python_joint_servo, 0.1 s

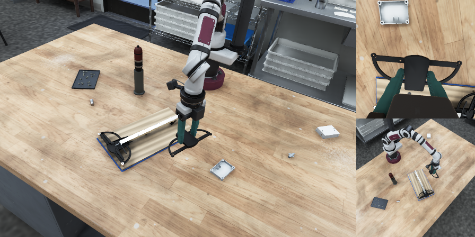R joints -17 48 74 -18 67 -71, 475 146 858, 0 1 -100, 93 -35 0, 43. Camera 1030 378 1448, -68 -33 -66, -50 86 8
arm.servo_j([-0.293, 0.846, 1.292, -0.312, 1.177, -1.241])
arm.gripper.move(0.043)

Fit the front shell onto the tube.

arm.servo_j([-0.188, 0.885, 1.217, -0.335, 1.218, -0.959])
arm.gripper.move(0.033)
